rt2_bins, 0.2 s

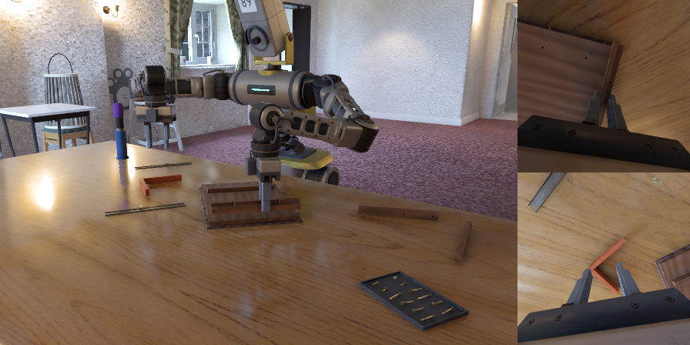R 429 -161 880, 1 0 -100, -50 87 0, 43. L 516 318 808, 1 -1 -100, 67 74 0, 13. Base. Camera 1310 906 1151, -77 -59 -26, -61 79 0

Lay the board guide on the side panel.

0 128 128 128 128 128 128 155 128 127 123 128 128 128 255 128 128 128
